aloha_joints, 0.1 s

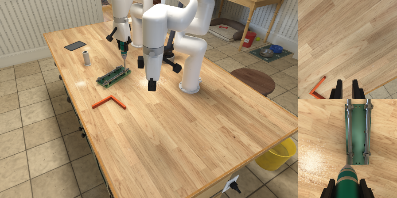R joints 21 -1 31 120 1 60 31, 345 31 211, -1 0 -100, 34 -94 0, 37. L joints -32 -15 6 125 2 69 118, 423 499 270, 0 -1 -100, 57 82 0, 15. Camera 769 1074 771, -38 -65 -66, -87 50 0
[-0.555, -0.259, 0.106, 2.189, 0.032, 1.209, 2.066, 0.17, 0.361, -0.013, 0.537, 2.103, 0.018, 1.052, 0.537, 0.41]

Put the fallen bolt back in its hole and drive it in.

[-0.555, -0.259, 0.106, 2.189, 0.032, 1.209, 2.066, 0.17, 0.360, -0.015, 0.536, 2.111, 0.019, 1.045, 0.536, 0.00]
